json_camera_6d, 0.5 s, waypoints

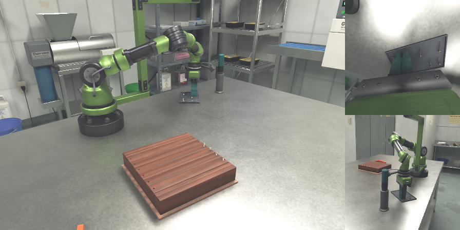R 110 -113 1260, 2 91 41, -16 41 -90, 6. Camera 432, -2 -91 -41
{"arm": {"position": [0.110, -0.113, 1.260], "rotation": [0.987, 0.053, -0.153, -0.161, 0.408, -0.898], "gripper": 0.006}}

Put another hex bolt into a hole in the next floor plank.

{"arm": {"position": [0.110, -0.121, 1.250], "rotation": [0.979, 0.071, -0.192, -0.204, 0.406, -0.891], "gripper": 0.000}}
